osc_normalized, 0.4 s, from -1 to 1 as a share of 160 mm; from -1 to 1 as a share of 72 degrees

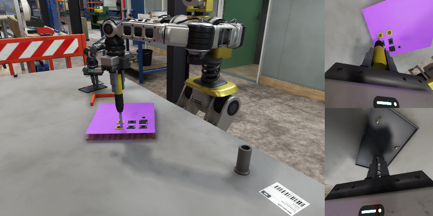R 379 -542 17, -9 -13 -99, 82 -57 0, 9. L 501 111 201, 0 1 -100, -86 -50 0, 30. Base. Camera 836 921 485, -50 -77 -39, -84 55 0

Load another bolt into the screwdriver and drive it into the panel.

[0.000, 0.004, -0.010, -0.001, -0.001, -0.003, 1.00, 0.000, 0.003, -0.004, 0.000, 0.000, 0.000, 0.63, 0.000, 0.000, 0.000]
